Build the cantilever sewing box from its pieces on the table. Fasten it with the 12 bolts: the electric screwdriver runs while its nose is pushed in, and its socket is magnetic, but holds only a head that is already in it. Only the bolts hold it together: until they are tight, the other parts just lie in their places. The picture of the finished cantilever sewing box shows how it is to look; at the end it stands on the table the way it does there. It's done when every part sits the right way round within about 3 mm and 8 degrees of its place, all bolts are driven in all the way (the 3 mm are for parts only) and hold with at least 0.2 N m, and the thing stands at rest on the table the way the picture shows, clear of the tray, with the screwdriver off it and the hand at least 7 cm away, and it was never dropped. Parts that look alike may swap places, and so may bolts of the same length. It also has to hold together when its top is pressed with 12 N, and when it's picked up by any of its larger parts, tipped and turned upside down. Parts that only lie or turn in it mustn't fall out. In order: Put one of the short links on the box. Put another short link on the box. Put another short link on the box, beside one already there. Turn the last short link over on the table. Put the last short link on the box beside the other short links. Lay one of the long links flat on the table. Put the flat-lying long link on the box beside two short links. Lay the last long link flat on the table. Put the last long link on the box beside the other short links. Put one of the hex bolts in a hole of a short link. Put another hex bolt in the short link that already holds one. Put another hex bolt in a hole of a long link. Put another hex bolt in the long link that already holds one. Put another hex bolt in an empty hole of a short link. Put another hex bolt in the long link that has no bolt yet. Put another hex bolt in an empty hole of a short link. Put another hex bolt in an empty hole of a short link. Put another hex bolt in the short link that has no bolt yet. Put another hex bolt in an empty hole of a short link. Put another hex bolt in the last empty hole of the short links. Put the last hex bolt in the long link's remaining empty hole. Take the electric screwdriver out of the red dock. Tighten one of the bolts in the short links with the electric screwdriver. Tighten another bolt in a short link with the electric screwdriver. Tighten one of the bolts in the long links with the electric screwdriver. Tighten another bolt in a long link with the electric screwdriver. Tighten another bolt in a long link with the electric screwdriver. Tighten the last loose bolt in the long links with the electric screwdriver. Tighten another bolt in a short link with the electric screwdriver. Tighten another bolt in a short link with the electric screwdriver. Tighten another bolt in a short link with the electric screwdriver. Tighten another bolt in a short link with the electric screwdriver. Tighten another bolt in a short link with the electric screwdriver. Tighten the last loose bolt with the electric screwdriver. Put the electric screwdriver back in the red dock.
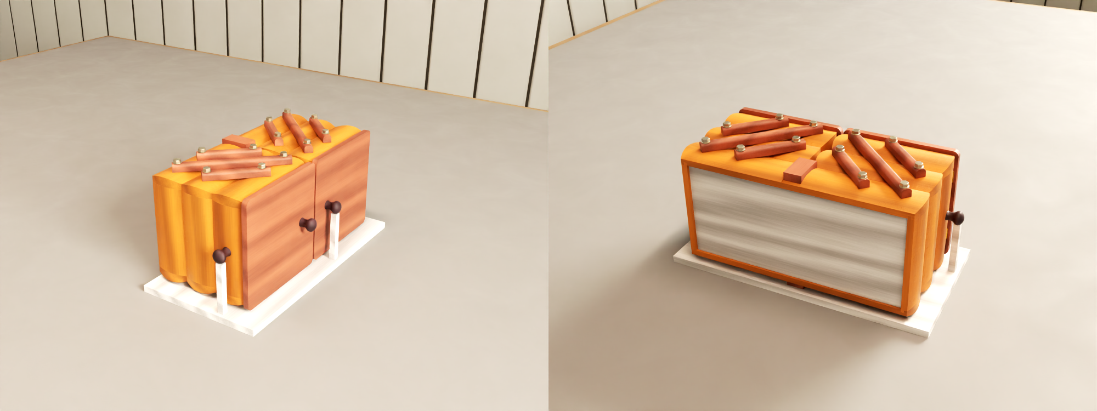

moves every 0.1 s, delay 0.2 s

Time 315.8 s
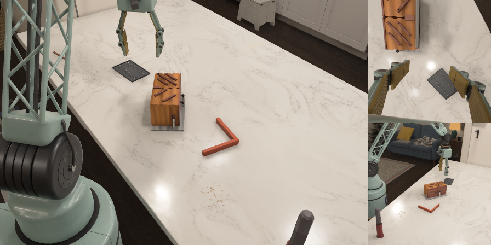C540 R457661548500600500400500507111e440497464

R464505536501470502500
R464506536502470502500
R464507537502471502500
R465509536502471501500
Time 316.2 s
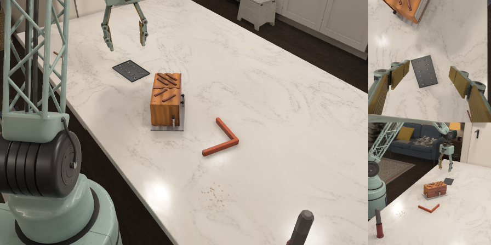C540 R439662566500600499410500457111e431505477

R465511537501471501500
R464511536501471501500
R465513536502471502500
R465515534502471502500
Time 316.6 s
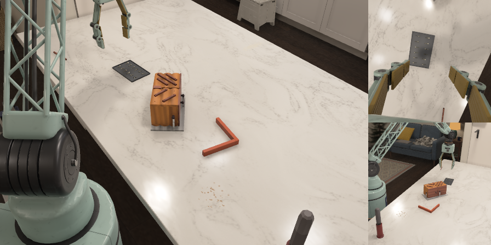C540 R423666581500600499436499423111e423514489

R466516535502471501500
R466517535502472501500
R466518534502473501500
R467521534502473502500
